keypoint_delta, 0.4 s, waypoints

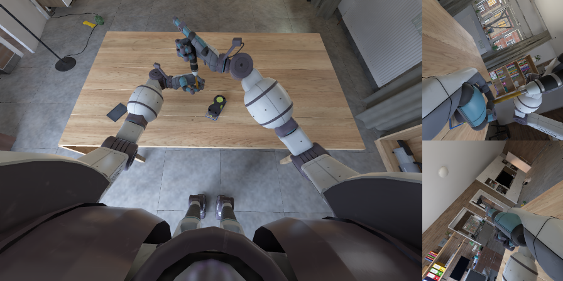R -140 349 458, -93 -6 -37, -37 1 93, 0, tips 85 117 98, 32 50 83, 7 47 75. L -54 565 488, 63 -9 -77, -78 -13 -62, 0, tips 23 -49 133, 28 -64 135, 9 -55 84. Base. Camera 1504, 0 93 36, 100 0 0

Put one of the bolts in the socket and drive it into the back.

R500499500500502500500502500t499501500i500502497m500502496 L500497500496500497503502503t501497499i501503498m500501502
